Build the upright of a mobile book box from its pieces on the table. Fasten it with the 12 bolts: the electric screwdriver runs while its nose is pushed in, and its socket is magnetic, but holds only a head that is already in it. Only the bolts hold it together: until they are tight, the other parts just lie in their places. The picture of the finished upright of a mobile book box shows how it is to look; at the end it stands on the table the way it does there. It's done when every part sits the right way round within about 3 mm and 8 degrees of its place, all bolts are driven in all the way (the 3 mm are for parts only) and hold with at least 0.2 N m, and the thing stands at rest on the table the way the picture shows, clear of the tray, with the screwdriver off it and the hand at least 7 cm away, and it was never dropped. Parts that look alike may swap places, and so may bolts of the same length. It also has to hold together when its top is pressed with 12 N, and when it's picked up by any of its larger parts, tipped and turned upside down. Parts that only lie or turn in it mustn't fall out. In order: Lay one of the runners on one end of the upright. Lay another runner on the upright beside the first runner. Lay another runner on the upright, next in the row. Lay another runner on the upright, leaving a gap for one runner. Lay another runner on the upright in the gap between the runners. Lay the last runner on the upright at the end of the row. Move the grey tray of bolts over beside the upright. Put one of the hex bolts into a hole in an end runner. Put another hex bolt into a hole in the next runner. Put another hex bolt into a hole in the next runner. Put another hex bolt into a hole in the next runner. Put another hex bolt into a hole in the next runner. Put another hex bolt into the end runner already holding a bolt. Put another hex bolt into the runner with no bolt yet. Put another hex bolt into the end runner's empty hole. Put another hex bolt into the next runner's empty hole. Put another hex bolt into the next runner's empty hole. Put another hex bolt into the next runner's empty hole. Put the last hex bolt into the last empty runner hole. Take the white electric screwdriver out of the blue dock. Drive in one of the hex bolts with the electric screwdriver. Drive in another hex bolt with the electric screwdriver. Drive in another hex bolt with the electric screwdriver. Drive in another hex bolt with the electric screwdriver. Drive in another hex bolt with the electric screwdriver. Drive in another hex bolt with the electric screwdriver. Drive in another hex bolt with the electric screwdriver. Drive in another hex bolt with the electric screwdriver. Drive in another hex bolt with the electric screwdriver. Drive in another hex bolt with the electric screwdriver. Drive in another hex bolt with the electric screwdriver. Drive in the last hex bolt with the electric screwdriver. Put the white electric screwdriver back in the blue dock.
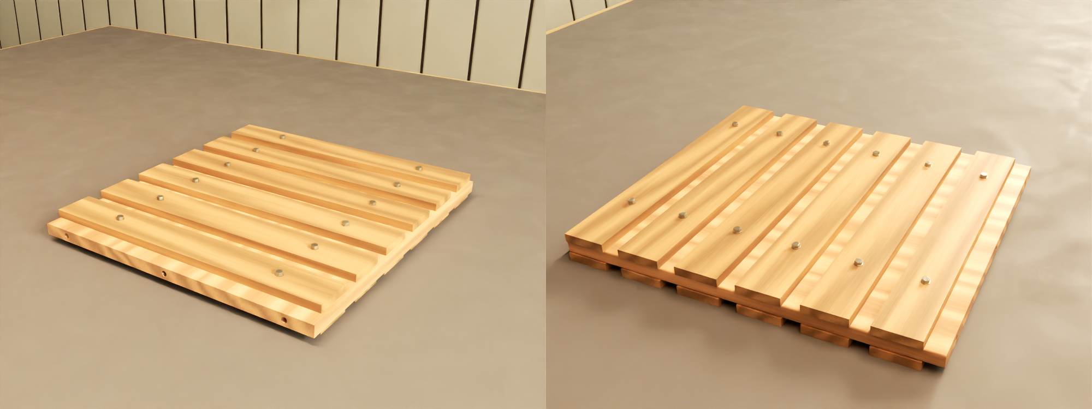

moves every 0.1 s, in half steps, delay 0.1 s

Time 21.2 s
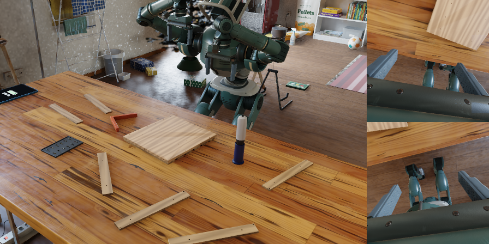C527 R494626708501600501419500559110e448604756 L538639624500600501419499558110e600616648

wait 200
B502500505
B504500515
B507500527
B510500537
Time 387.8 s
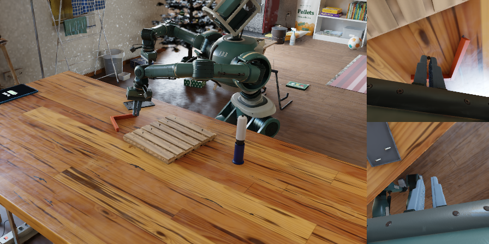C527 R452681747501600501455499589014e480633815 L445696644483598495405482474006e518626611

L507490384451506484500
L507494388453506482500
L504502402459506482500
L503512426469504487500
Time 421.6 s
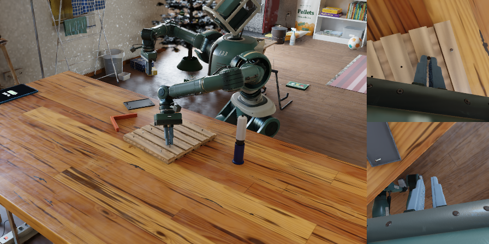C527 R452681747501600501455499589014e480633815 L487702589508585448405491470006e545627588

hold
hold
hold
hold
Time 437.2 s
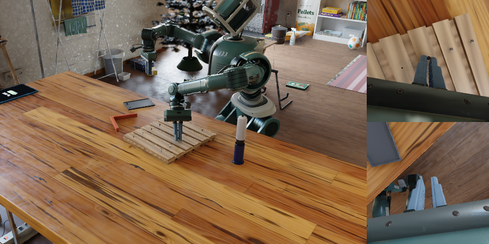C527 R452681747501600501455499589014e480634815 L496702599504585448404489474006e549626587

hold
hold
hold
L500488500
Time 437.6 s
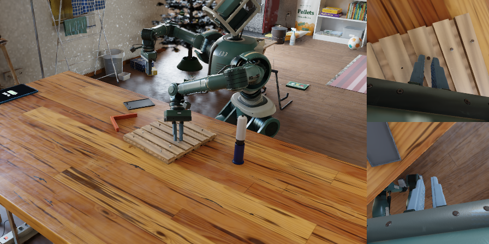C527 R452681747501600501455499589014e480634815 L496702599504585448404489474014e549626587

L498468502
L485460521508496508500
L466468553515494519500
L449480576521492525500
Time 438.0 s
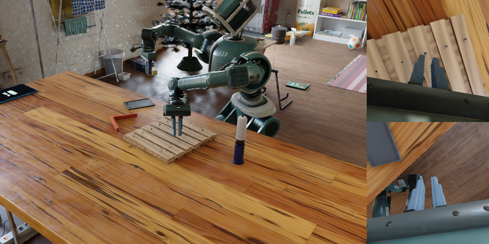C527 R452681747501600501455499589014e480634815 L493696602501587451405486472014e550624587

L440494590527490529500
L438502593531488529500e465504517
L436506595531488529500
L434506595531490527500
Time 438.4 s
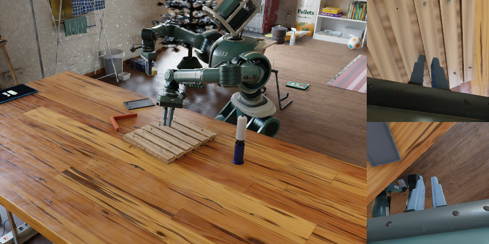C527 R452681747501600501455499589014e480633815 L480695621485594468412473461014e544624590

L436508595533490527500
L436506595535488526500e463518520
L436506595535488524500
L436504597535490524500
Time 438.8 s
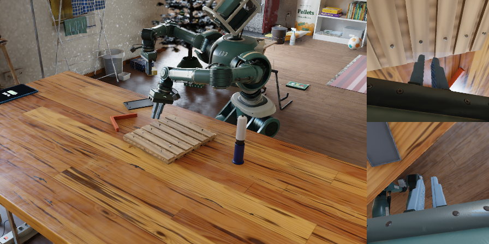C527 R452681747501600502455499589014e480633815 L466696642469594489422468446014e535628595

L436504595537490522500
L436500595537490522500
L440498597537490520500e463530530
L442498598539490518500
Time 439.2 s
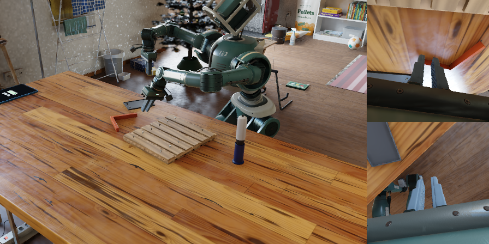C527 R452681747501600502455499589014e480633815 L452697663454588511432473432014e526634600

L440502593541490518500
L438502591541492516500
L438500591539494514500
L444510584536494512500e470548543
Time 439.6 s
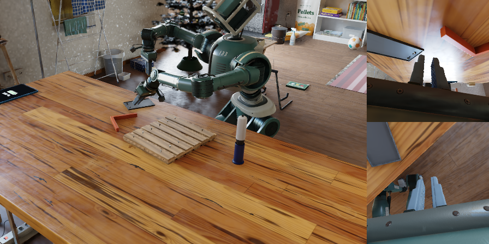C527 R452681747501600501455499589014e480633815 L439697684444576532439488421014e518643608

L455526570532496511500
L470534547522498507500
L487534519510498504500
L496526504
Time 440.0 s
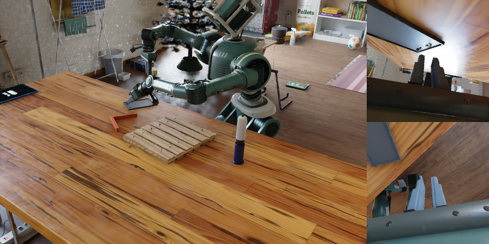C527 R452681747501600501455499589014e480634815 L430702697438565544442500419014e513654616

hold
hold
hold
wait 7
L500500500500502500500
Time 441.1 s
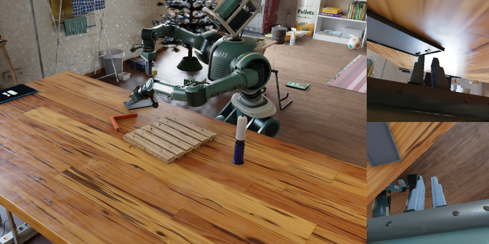C527 R452681747501600501455499589014e480634815 L430704697438565544442500418014e513657617

L500504502500512500500
L500510504500520500500
L500510504500516500500
L500508502
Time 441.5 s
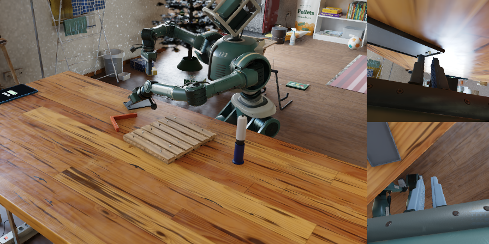C527 R452681747501600501455499589014e480634815 L430706697442565550434500425014e513656617

L500506500
L500506500
L500504500
hold
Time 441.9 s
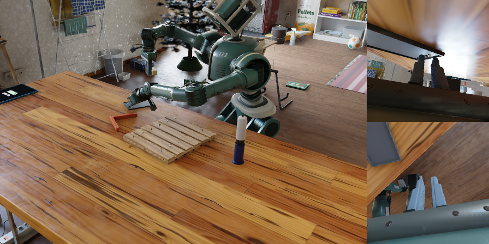C527 R452681747501600501455499589014e480634815 L430707698443565550434500425014e513656617

L500500502
L504500504
L506500506
L506500506
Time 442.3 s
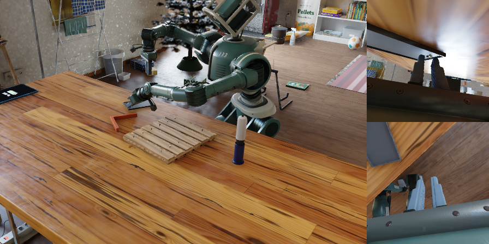C527 R452681747501600501455499589014e480634815 L431707698443565550434500425014e513657617

L504502504
hold
L500504498
L500506498
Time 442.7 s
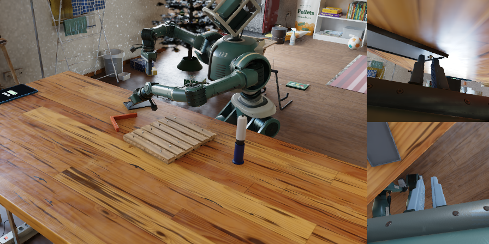C527 R452681747501600501455499589014e480634815 L431707699443565550434500425014e513657617

L500506498
hold
L500502500500500500486
hold
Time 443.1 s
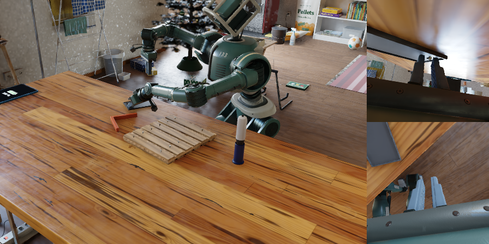C527 R452681747501600501455499589014e480634815 L431708699443564550434500425014e513657617

hold
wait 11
L500496500
L500476498
L504454492498500498500
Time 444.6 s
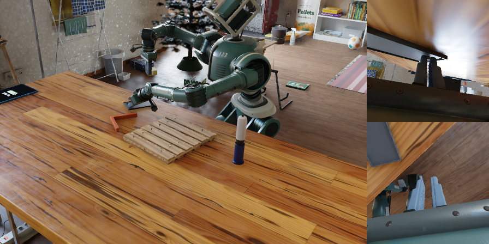C527 R452681747501600501455499589014e480634815 L431708699443565550434500425005e513657617

L517440477492500496500
L534444457484500491500e515438467
L549462432479498487500
L560482416475498483500
